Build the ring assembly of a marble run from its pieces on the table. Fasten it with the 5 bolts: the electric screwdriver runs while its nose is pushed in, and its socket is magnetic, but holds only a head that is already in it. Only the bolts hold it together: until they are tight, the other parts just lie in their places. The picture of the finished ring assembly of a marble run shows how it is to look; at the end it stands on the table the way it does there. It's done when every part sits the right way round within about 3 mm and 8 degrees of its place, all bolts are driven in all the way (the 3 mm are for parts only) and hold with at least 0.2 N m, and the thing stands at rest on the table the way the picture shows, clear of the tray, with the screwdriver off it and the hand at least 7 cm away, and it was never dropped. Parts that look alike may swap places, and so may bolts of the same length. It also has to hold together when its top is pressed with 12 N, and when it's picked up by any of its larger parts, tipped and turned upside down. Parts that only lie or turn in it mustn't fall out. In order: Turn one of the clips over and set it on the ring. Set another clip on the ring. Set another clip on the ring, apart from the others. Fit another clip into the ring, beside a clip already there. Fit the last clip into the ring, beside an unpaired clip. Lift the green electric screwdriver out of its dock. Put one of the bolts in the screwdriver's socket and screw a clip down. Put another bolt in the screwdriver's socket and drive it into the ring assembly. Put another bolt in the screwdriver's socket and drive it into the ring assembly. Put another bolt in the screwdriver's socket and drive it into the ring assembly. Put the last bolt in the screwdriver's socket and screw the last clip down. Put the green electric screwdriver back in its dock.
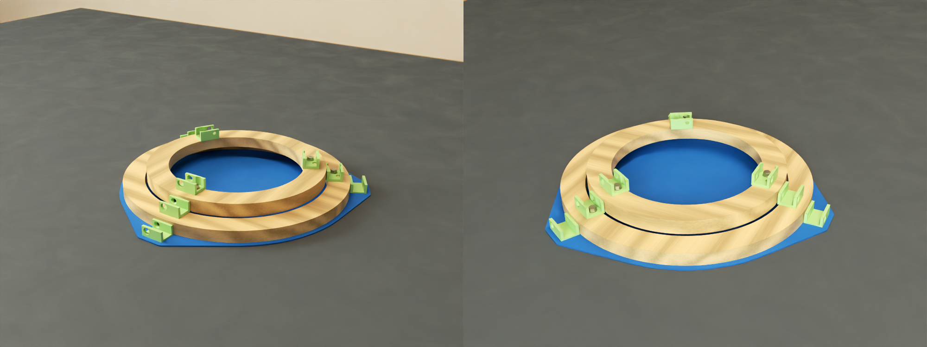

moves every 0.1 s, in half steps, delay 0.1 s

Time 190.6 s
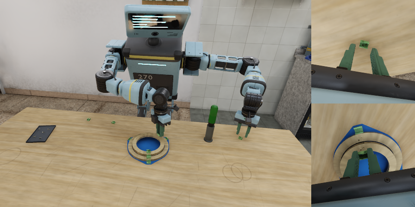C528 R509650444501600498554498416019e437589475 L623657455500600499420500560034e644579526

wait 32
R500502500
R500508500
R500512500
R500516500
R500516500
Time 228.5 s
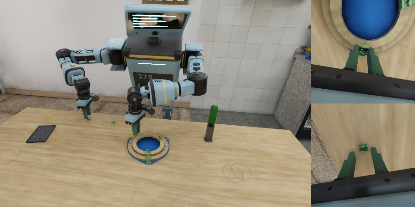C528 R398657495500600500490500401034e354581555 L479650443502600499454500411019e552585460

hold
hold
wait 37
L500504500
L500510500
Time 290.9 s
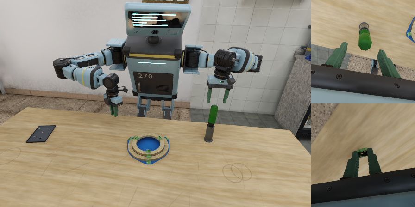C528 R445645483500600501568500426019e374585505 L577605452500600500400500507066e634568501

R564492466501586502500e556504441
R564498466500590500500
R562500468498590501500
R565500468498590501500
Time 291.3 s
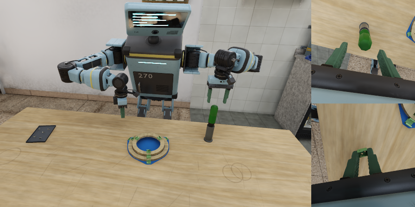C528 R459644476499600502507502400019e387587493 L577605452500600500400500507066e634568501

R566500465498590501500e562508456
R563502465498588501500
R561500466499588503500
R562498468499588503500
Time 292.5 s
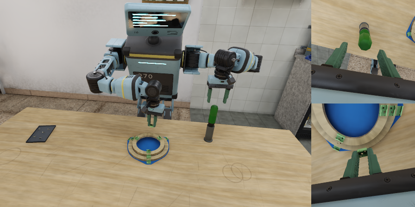C528 R502644453497600503409496541019e432592476 L577605452500600500400500507066e634568501

R559514470497582502500
R545524478497564502500
R527532486498538501500
R512530493498516501500
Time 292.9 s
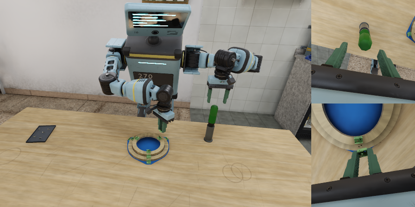C528 R513648447497600504443495582019e445594477 L577605452500600500400500507066e634568501

R503520498
R500510500
R500504500499500498500
hold
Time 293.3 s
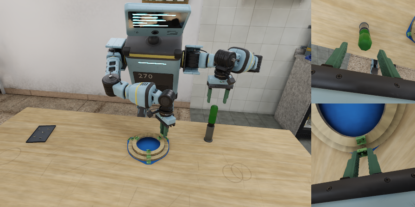C528 R514652447497600503446496584019e445596477 L577605452500600500400500507066e634568501

hold
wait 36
R501506502501500502500
R500514504
R502520503
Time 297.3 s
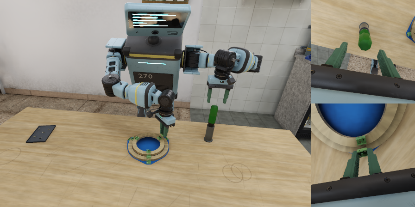C528 R514653447497600504446495584019e445596478 L577605452500600500400500507066e634568501

R501520502
R498516501
R496512498
R498508497
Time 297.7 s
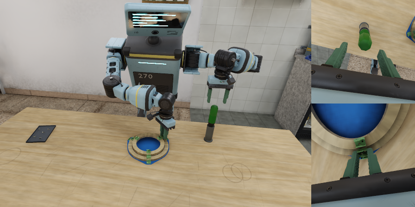C528 R514657447497600504446495584019e446598478 L577605452500600500400500507066e634568501

R500506500
R498504501
R497504499
hold
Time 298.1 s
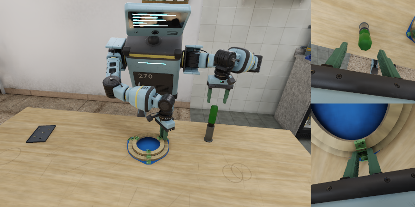C528 R514658447497600503446495584019e445599478 L577605452500600500400500507066e634568501

R500502500
R500502500
R500504500
hold
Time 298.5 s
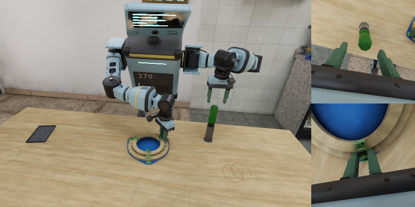C528 R514659447497600504446495584019e446599478 L577605452500600500400500507066e634568501

R498502501
R498502501
R499504498
hold
R500504500
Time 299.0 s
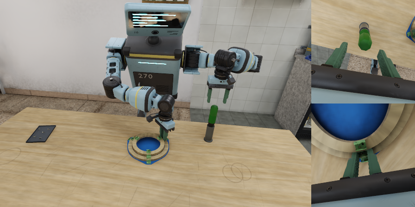C528 R514659447497600503446495584019e446599478 L577605452500600500400500507066e634568501

hold
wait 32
R500504500500500500514
R500500500500500500511
R500498500
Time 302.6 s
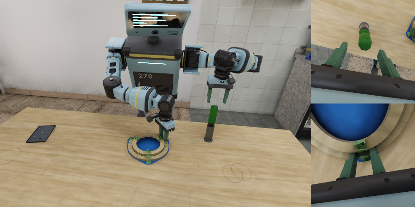C528 R514659447497600503446495584030e446599478 L577605452500600500400500507066e634568501

hold
R500498500
hold
hold
hold
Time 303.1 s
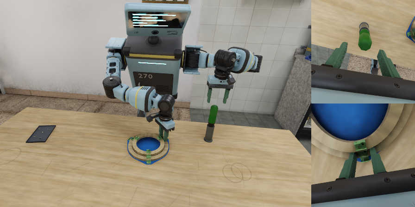C528 R514659447497600503446495584030e446599478 L577605452500600500400500507066e634568501

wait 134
R500496500 L500502500
R500490500 L499508498
R498476501 L497518499
R496458500 L495532499
R486448499500498500479 L495544499
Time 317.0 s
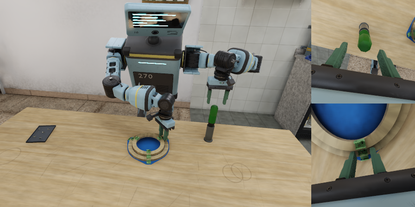C528 R513655447497600503446495584030e444596477 L577607451500600500400500507066e634570501

R462446499502494499500 L496556498
R437456500502490499500 L499560498
R418474500503486501500 L500554500
R407488500503484501500 L500546500
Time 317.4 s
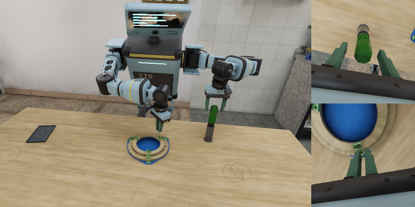C528 R503645447497600504441495581009e432592476 L576620451500600500400500506066e634574501

R401496501503482498500 L500536500
R401500501503482498500 L498524501
R401502501502482499500 L498516501
R399502502502482499500 L500508500500500500460
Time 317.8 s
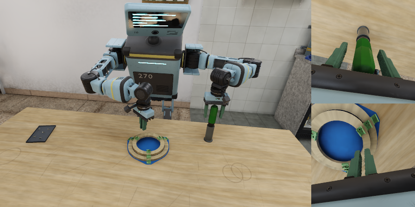C528 R481644447498600505431495572009e411592480 L576627451500600500400500507066e635575501

R399500502502484499500 L502502499500500500460
R401500501502484499500 L500500500500500500460
R402502500503482501500 L500500500500500500460
R402502500503482501500 L500500500500500500467
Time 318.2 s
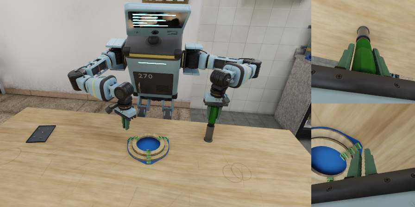C528 R459644448498600506422495562009e394591489 L576628451500600500400500507033e635575502

R402500500502484499500
R400500500503484498500
R401500501503482498500e443486546
R401500501502482499500
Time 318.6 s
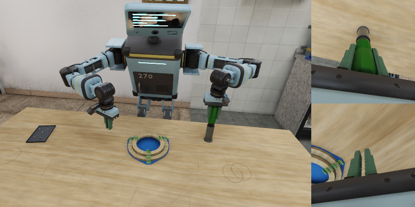C528 R437644448498600507414495551009e380589498 L576628451500600500400500507033e635576502

R401500501500484500500
R401500501501484497500
R401500501501482497500
R400498500502482499500
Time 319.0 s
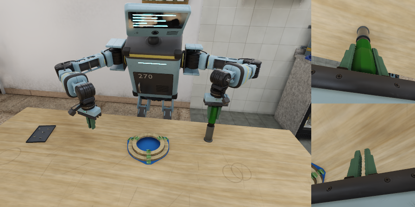C528 R415644448499600508408496539009e370588509 L576628451500600500400500507033e635576502

R401498501502482499500
R401500501502482499500
R401500501502484499500
R401500501502484499500e483486526
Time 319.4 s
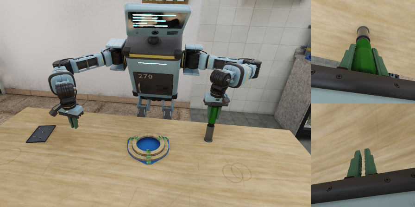C528 R393644448499600509404497526009e365586517 L576628451500600500400500507033e635576502

R399500502502482499500 Le500492500
R401498501501482497500
R401500498501482497500
R402506500500484500500
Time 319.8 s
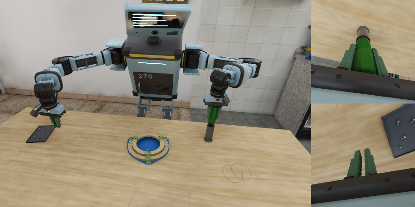C528 R370644448500599510401499513009e363584520 L576628451500600500400500507033e635575502

R409514501500484500500
R427526502500486500500
R449538500500490500500
R468544501
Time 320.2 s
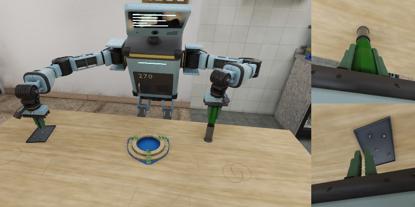C528 R352648448500599511400500502009e364586519 L576628451500600500400500507033e635575502

R486544499500498500500
R497536499
R502524499
R500514500
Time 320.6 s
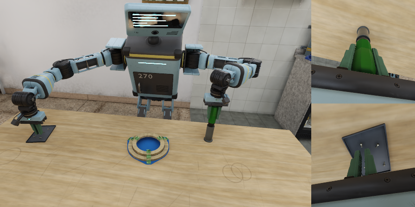C528 R349656448500599511400500501009e366589517 L576628451500600500400500507033e635575502

hold
hold
hold
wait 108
R503504501500506500500
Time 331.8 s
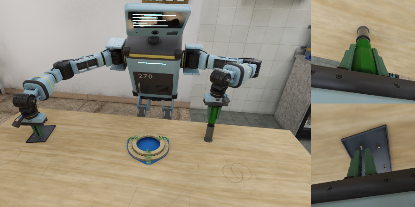C528 R349658448500599511400500501009e366589517 L576628451500600500400500507033e635575502

R504508502500512500500
R501512502500510500500
R501514502500506500500
R501512502
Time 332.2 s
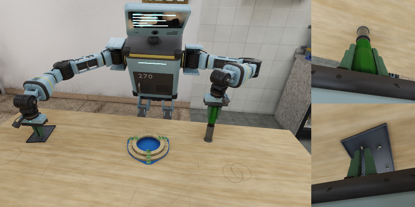C528 R350660449501599511400500507009e366590517 L576628451500600500400500507033e635575502

R500510500
hold
R500504500
R500502500500500500491
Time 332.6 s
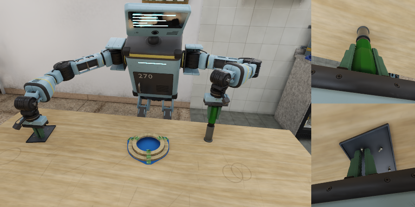C528 R350661449501599511400500508009e366591517 L576628451500600500400500507033e635575502

hold
hold
hold
hold
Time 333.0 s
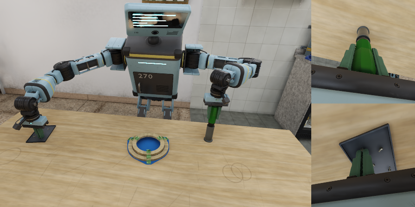C528 R350662449501599511400500508002e366591517 L576628451500600500400500507033e635575502

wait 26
R500498500 L500498500
R500490500 L500492500
R502478499 L500482500
R505460501499498498500 L500466500
R519450505499494494500 L500450500
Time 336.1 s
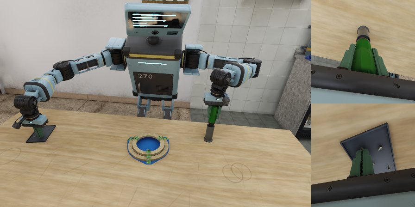C528 R350658448501599510400500508002e365589518 L576625451500600500400500507033e635574501

R547454509497484483500 L500434500
R577466512495474475500 L501424502
R596484517490468471500 L500418500
R606496521488466468500 L496418500
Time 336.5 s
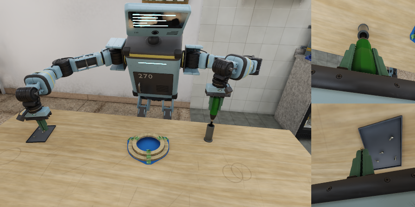C528 R363649451513599508401513493002e361587525 L576610451500600500400500507033e634570500

R610500520486464464500 L483418503500498500500
R610500520484464465500e489502528 L462430506500496500500e476466472
R607500520480466467500 L433460512500494500500
R607498520478466467500 L411486516500490500500
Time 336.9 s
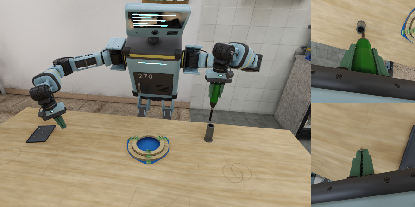C528 R387649455535594503413534465002e359588531 L571595452500600500400500504033e629564494

R608498521476466468500 L401498517500490500500
R609500519474468469500 L401502517500490500500
R609500519473470467500 L402502519500490500500e441476449
R609498519472470468500 L402502519501488502500
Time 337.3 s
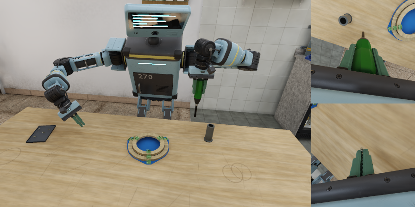C528 R411648460556583498434543438002e358592535 L549595456500600500400500497033e616559481

R607496520468472470500 L405500520501488502500
R606496521466474471500 L405502520500490500500
R606496521465476469500 L402502519500490500500
R607496520465476469500e511528496 L401502517500490500500e416478464
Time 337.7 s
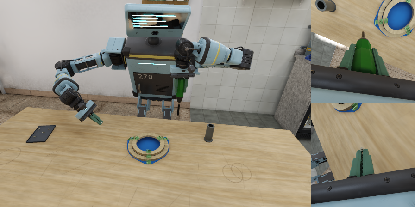C528 R434647465574567494459537417002e359597536 L527595460500600500401500488033e599555471

R607494520462478471500 L401500517498490501500
R603494520463482473500 L404500518499490503500
R598498520464484475500 L404504518501490502500
R594496516465488477500 L404502518500490500500e407484485
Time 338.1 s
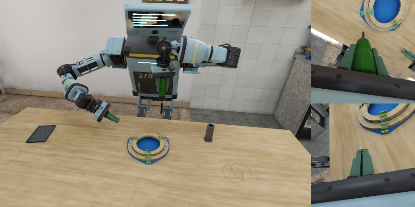C528 R457646469587548491480519404002e363606534 L505596464500600500402500480033e579552465

R584496512473490481500 L405502517498490501500
R571496506480494486500 L414504516498490501500
R557500501489498493500 L434510514500492500500
R543500498495498496500 L454512509
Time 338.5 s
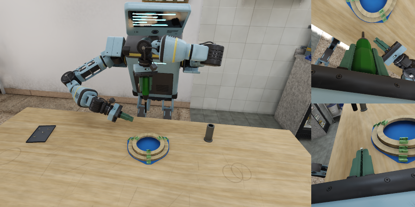C528 R475645471593534489487502401002e369615530 L485598468501600500404501473033e560550463

R529498499 L476512503499498503500
R518500499 L493510500
hold
hold
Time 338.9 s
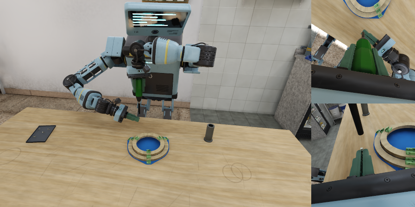C528 R481645471594533489488501401002e371616527 L481601469499600500404499471033e558551463

hold
hold
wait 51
L500498500500504500500
L498500501500514500500
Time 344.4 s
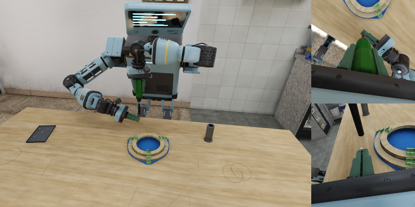C528 R480645471594533489488501401002e371616527 L481600469499600500404499471033e558551463

L498500501500530500500e496502500
Re494494494 L498502501502550499500
L497504502500566500500
R500498500498500501500 L497504502500576500500
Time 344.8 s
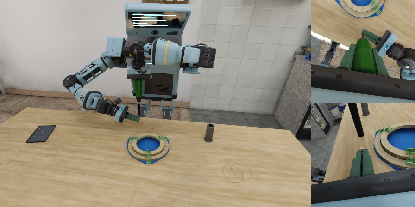C528 R480645471594533489488501401002e370615526 L480601469500600500400500500033e557554463

R500500500 L497504502500584500500e493514497
L497506502500584500500
L495506503500580500500
L497504502500576500500
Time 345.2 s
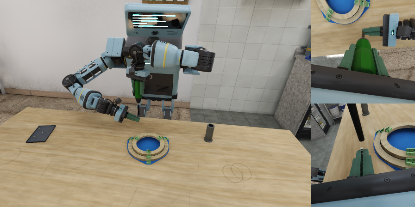C528 R480645471594533489488500401002e370615526 L480603469500600500420500560033e555558462

L498504501500562500500
L498502501500540500500e497502499
L498500501500522500500
hold
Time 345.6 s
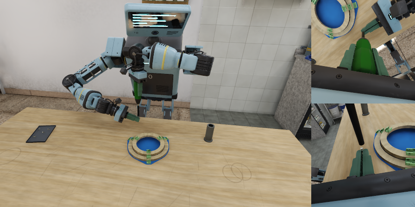C528 R480645471594533489488500401002e371615527 L479604470500600500449500586033e555559461

L500500500500502500500
hold
hold
hold
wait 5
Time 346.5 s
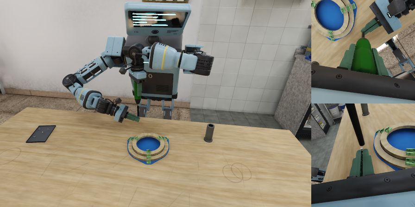C528 R480645471594533489488500401002e371615527 L479604470500600500451500587033e555560461

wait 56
L501500502
L502506503501500497500
L505510504
L505512504
R500498500 L504510502
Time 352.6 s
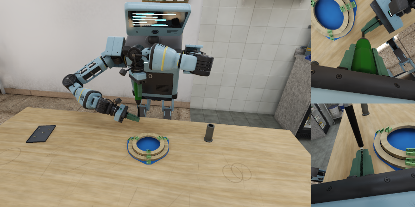C528 R480645471594533489488500401002e371615527 L480606470501600501451500587033e555561461

L504508502
L501506502499498498500
L500502500499494498500
L500500500500486500500
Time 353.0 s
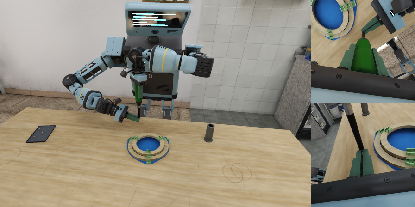C528 R480645471594533489488500401002e371615526 L480608471502600500450500586033e555562461

L503500501500478500500
L501502502500472500500
L500502500500472500500
L500500500499472498500
